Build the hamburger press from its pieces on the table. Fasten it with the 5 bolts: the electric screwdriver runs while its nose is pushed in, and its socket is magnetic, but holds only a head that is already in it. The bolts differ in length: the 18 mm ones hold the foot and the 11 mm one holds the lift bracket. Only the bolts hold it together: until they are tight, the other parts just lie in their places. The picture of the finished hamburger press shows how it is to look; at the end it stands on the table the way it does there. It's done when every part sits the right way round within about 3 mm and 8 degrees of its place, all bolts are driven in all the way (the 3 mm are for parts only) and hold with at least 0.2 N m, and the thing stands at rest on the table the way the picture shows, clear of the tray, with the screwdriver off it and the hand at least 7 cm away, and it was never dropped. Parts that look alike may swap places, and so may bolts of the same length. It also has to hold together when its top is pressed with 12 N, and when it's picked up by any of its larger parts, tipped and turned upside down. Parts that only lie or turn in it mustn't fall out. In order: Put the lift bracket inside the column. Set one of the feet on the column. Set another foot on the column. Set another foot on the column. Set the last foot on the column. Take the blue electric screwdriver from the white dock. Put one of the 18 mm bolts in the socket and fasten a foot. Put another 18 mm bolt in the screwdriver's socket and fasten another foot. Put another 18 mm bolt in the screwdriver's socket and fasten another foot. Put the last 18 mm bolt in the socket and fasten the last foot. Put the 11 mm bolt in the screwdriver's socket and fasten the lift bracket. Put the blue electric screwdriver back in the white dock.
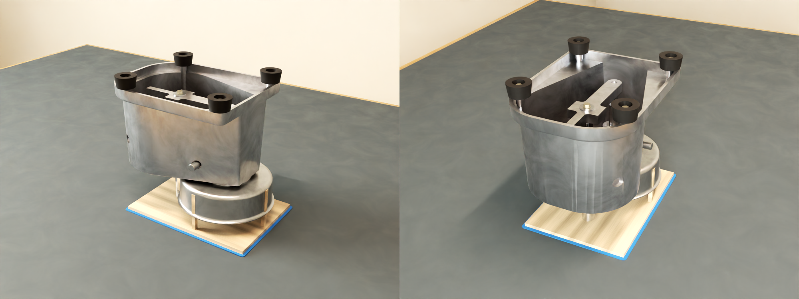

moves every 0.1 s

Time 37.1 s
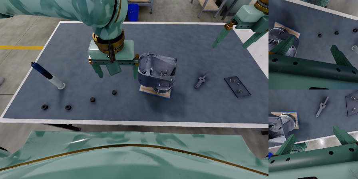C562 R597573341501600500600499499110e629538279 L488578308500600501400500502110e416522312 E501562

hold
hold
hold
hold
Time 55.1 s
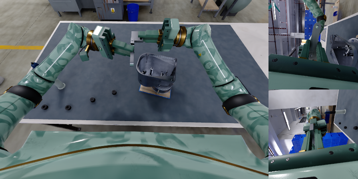C562 R506563343400500502500599517009e596589284 L502566326594504468502598517019e407584290 E501562

hold
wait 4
R500499499500500500514
hold
hold
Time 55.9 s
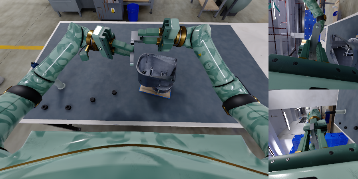C562 R506563343400500502500599517023e596589284 L502566326595504468502598517019e407584290 E501562

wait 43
R501500499 L499500500
R506499499 L495500501
R514499499500500499500 L489500504499500502500
R525500499500500497500 L482501509495500507500
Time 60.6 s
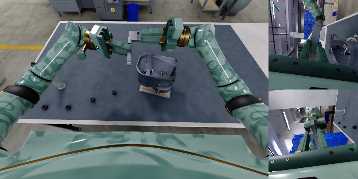C562 R510563343400501502502599517023e598588283 L499566328594506468499599516019e405583290 E501562

R534502498499500493500 L484503513490499513500
R540505497498500485500 L502508515486497519500
R542507497498500479500 L520512513484495523500
R542509497497500476500 L528512510482492526500
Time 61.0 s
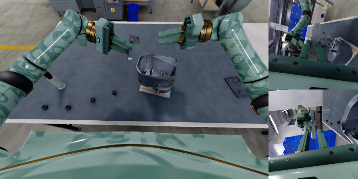C562 R528566342403525502526596514023e612578281 L501571334591527469469595492019e404573296 E501562

R541510497496500474500 L529511507482490527500
R540510497497501473500 L528510506482488527500
R540510497497501472500 L527510505483486527500
R540510497497502471500 L526510505484484527500
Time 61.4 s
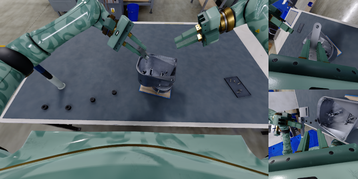C562 R546570341422562502562578509023e622562281 L513576336579555474439569460019e411560307 E501562

R540510498497502471500 L525511505484482526500
R541510497497502471500 L525511505486480525500
R541510497497502471500 L524511505487479525500
R541510497498502472500 L525512504489478525500
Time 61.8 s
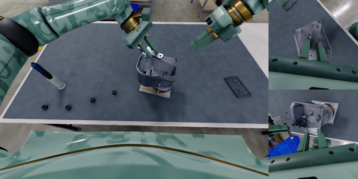C562 R561574340450587501587550504023e626550282 L523581339563574479435536433019e425545315 E501562

R542510497498503473500 L525515504491477524500
R543509496498503474500 L522519505493476522500
R542507496499502477500 L518524504494476520500
R536506496499501482500 L513530503496478518500
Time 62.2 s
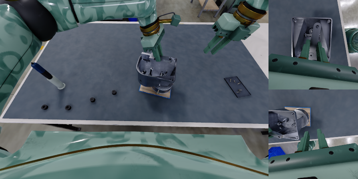C562 R582579338489599500599511499023e627543281 L533591341538592488460505408019e444534317 E501562

R528505496499501487500 L508533502498482515500
R519503498500501491500 L503531500500490509500
R511501499500500495500 L501527499500496503500
L500518499
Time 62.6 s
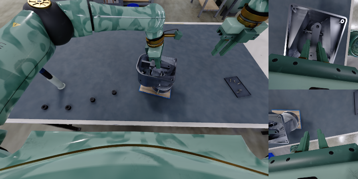C562 R590580338500600500600500498023e629541279 L534603342529595492473500404019e453537317 E501562

R500500499 L500510499
L500504500
hold
hold
L500499499
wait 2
